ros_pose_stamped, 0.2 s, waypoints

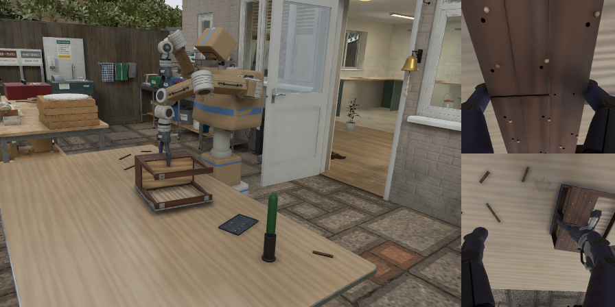R 346 -11 434, 0 0 -100, 0 100 0, 126, tips 0 -74 146, 0 74 147. L 432 139 146, 0 0 -100, 13 99 0, 93, tips 0 54 148, 0 -56 148. Base. Camera 1138 1615 654, -57 -77 -28, -81 59 4
right_pose: {position: {x: 0.3465, y: -0.0108, z: 0.4336}, orientation: {x: 0.002, y: -1.000, z: 0.002, w: 0.002}}
right_gripper: {position: 0.1261}
right_thumb: {thumb_x: 0.0000, thumb_y: -0.0744, thumb_z: 0.1461}
right_index: {index_x: 0.0000, index_y: 0.0736, index_z: 0.1467}
left_pose: {position: {x: 0.4323, y: 0.1386, z: 0.1457}, orientation: {x: 0.065, y: 0.998, z: 0.000, w: 0.002}}
left_gripper: {position: 0.0930}
left_thumb: {thumb_x: 0.0000, thumb_y: 0.0538, thumb_z: 0.1475}
left_index: {index_x: 0.0000, index_y: -0.0559, index_z: 0.1484}
base: {forward: 0.0000, left: 0.0000, turn_left: 0.000}

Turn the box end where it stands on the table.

right_pose: {position: {x: 0.3461, y: -0.0105, z: 0.4337}, orientation: {x: 0.002, y: -1.000, z: 0.002, w: 0.002}}
left_pose: {position: {x: 0.4229, y: 0.1471, z: 0.1481}, orientation: {x: 0.130, y: 0.991, z: 0.008, w: -0.003}}
left_gripper: {position: 0.0782}
left_thumb: {thumb_x: 0.0000, thumb_y: 0.0368, thumb_z: 0.1480}
left_index: {index_x: 0.0000, index_y: -0.0201, index_z: 0.1455}
